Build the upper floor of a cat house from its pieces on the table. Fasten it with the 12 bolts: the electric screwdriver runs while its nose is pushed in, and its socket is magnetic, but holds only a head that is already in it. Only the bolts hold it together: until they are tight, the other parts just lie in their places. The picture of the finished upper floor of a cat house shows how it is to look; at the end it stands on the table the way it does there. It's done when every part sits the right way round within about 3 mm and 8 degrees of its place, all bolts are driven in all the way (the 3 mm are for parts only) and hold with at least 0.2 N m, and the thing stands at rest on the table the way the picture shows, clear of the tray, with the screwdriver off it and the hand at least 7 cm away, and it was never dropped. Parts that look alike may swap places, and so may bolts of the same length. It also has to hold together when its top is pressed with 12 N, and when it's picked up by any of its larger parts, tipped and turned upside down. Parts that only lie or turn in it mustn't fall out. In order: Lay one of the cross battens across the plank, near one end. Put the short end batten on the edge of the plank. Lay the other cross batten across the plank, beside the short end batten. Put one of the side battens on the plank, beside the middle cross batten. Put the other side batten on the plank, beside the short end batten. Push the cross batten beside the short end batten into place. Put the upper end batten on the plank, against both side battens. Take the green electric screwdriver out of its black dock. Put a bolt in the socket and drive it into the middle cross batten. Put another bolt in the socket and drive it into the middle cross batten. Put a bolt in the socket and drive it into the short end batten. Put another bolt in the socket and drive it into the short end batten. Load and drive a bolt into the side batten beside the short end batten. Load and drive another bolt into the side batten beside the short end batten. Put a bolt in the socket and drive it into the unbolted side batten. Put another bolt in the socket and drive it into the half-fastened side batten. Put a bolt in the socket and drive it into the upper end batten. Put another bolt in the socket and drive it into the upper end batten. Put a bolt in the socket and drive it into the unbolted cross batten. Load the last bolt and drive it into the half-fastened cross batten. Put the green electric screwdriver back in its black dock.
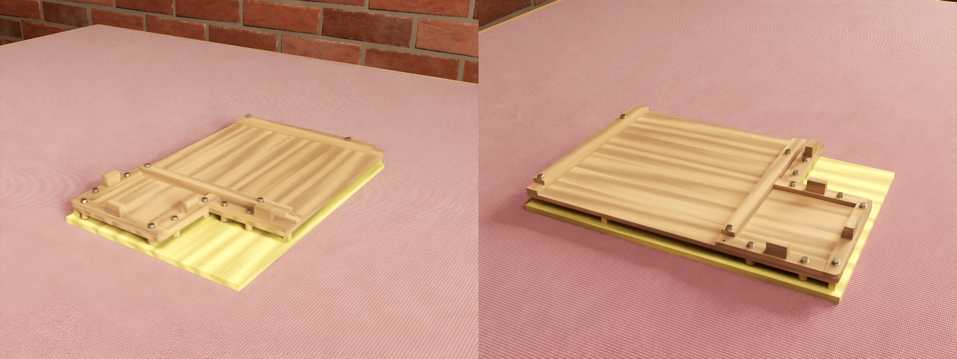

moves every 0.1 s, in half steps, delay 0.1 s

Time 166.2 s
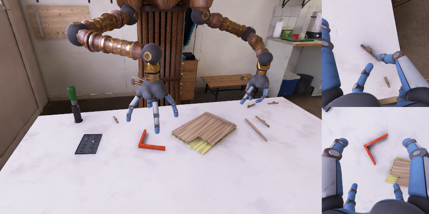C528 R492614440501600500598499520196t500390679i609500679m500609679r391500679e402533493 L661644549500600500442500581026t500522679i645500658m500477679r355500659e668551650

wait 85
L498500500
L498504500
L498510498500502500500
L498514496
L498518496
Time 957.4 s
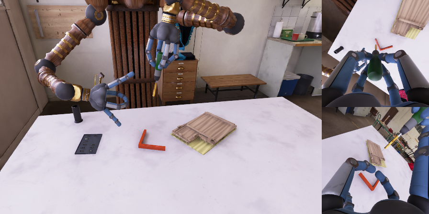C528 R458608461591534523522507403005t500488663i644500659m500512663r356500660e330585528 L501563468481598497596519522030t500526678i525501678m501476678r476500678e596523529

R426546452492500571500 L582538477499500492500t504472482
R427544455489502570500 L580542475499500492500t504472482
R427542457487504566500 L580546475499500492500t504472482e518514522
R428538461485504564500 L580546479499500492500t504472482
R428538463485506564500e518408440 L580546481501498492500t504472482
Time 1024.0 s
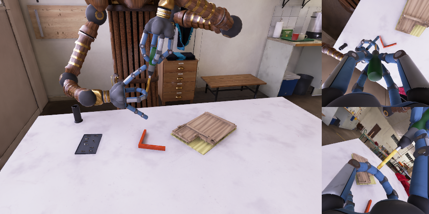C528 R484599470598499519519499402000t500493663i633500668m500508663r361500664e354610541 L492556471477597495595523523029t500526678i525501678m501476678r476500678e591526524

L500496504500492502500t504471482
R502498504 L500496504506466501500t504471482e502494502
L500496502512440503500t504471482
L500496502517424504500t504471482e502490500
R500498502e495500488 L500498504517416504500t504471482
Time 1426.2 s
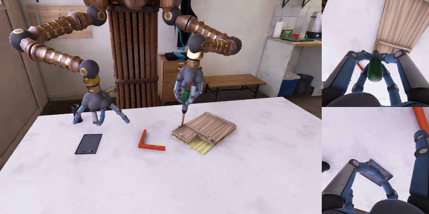C528 R429632455507600503499503400000t500493662i633500667m500507662r367500667e331543498 L535609474487599496597513523029t500525678i525500678m501476678r476500678e608556554

R573456520522488445500 L546510513493500531500t504472482
R573462520521488435500 L543512511493500531500t504472482
R573468520519490430500e496608557 L539514510495500529500t504472482
R575470520514492428500e506608556 L533512509495498525500t504472482
R577472520510494428500e518612558 L527510507496498521500t504472482
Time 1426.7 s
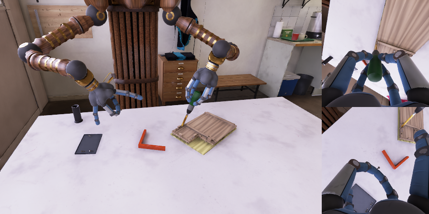C528 R451620462557579523516517403000t500493662i633500667m501507662r367500667e328561508 L545612476460591491589541521029t500525678i525501678m501476678r476500678e612568575

R573474522507498431500 L519500506498500514500t504472482m499539472
R571476525505502433500e535610565 L511490505499500508500t504472482
R571474527503506431500e532588559 L502474504498500504500t504472482i459500471
R573472526501510432500e541584560 L494458503t504472482
R567474521502512439500m500498498e557592562 L482446500t504472482i459500472
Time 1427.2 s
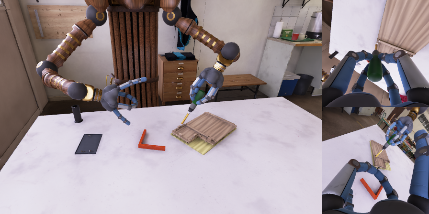C528 R471611468590534527525509404000t500493662i633500667m501507662r367500667e335588524 L549610477451587489584550520029t500525678i525501678m500476678r476500678e612572582

R556476516501512452500 L472438499t504472482
R537478512499508468500 L459426496t504472482e506462459
R519480508500504482500e541538528 L447418494t504472482
R506486503 L435418497502500498500t504472482
R500494504 L428422500503502494500t504472482
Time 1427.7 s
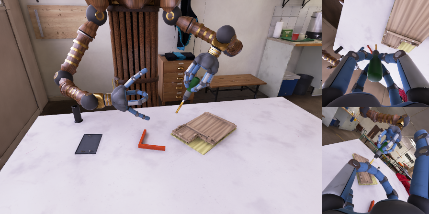C528 R485603471598497519520500402000t500493662i633500667m501507662r367500667e348607538 L538590476452587489585549521029t500525678i525501678m500476678r476500678e614563574

L421430496503502492500t504472482e490442423
L417440493505500489500t504472482r533501478
L413444491505500487500t504472482
L409444492502502486500t504472482e462430406
L410442489502502486500t504472482
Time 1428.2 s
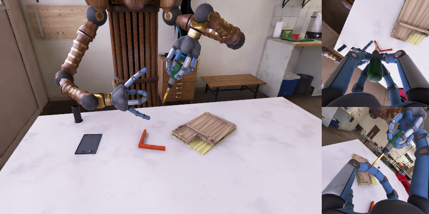C528 R485603471598496519519500402000t500493662i633500667m501507662r367500667e349607538 L516573474462592493590538522029t500525678i525501678m500476678r476500678e610547552

L414442487501500486500t504472482
L421446490501500486500t504472482e445430421
R500498502e504504498 L431450497499500488500t504472482
Rm499498498 L450462501499498492500t504472482
L468478503500500496500t504472482
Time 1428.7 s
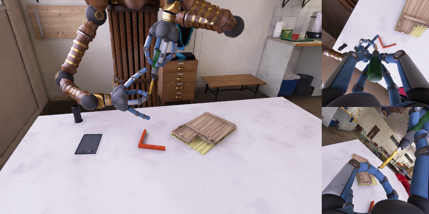C528 R485603471598496519519500402000t500493662i633500667m501507662r367500667e349607539 L494559471476597494594525522029t500525678i524501678m500476678r476500678e596526529

L486488501t504472482
Lt504472482
Lt504472482
Lt504472482
L500496504t504472482
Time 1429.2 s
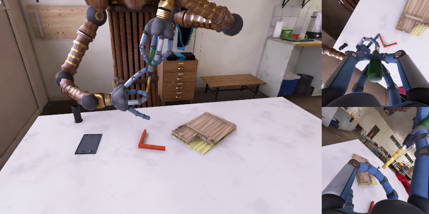C528 R485603471598496519519500402000t500493662i633500667m500507662r367500667e349608538 L491557471477597494595524522029t500525678i524501678m500476678r476500678e592523525

Lt503472482r534500478
Lt503472482
Lt503472482i459499472
Lt503472482
Lt503472482
Lt503472482
Lt503472482
Lt503472482
Lt503472482
Lt503472482
Rm500497498 Lt503472482
Lt503472482
Lt503472482
Lt503472482
Lt503472482
Lt503472482
Lt503472482r534500477
Lt503472482
Lt503472482
Lt503472482
Lt503472482
Lt503472482
Lt503472482
Lt503472482
Lt503472482
Lt503472482
Lt503472482
Lt503472482
Lt503472482
Lt503472482
Lt503472482i460499472
Lt503472482
Lt503472482
Lt503472482i459499472
Lt503472482
Lt503472482
Lt503472482
Lt503472482
Lt503472483
Lt503472483
Lt503472483
Lt503472482
Lt503472482
Lt503472482
Lt503472482m500540471
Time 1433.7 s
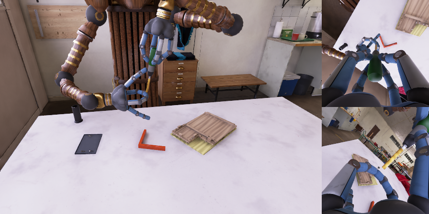C528 R485603471598496519519500402000t500493662i633500667m500507662r367500667e349608538 L491557471476597494595524522029t500525678i524500678m500476678r476500678e592524525

Lt503472482
Lt503472483i460499473r535500477
Rm501498498 Lt503472483
Lt503472482i459499472
Lt503472483
Lt503472482
Lt503472482i460499472
Lt503472482
Lt503472482
Rm500497498 Lt503472482
Lt503472482
Lt503472482
Lt503472482
Lt503472482
R498498500 Lt503472482
R498496498498500502500 Lt503472482
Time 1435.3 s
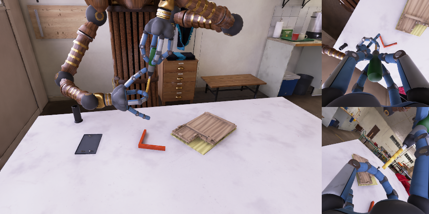C528 R485603471598496519519500402000t500493662i633500667m501507662r367500667e349608538 L491557471476597494595524522029t500525678i525500678m500476678r476500678e592524525

R496496496 Lt503472482
R495496492498500502500 Lt503472482
R495496492498500502500 Lt503472482r535500476
R495496494498500502500 Lt503472482
R498496498 Lt503472482
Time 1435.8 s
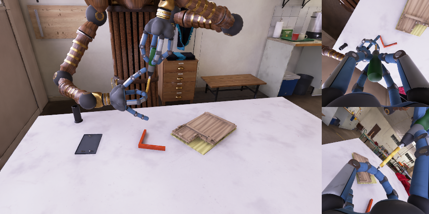C528 R484602469598499519519499402000t500493662i633500667m501507662r367500667e348606536 L491557471477597494595524522029t500525678i525500678m500476678r476500678e592524525

R502496502 Lt503472482
R502494504 Lt503472482
R502494504 Lt503472482
R500494502 Lt503472482
R500492502 L500496502500498500500t503472482
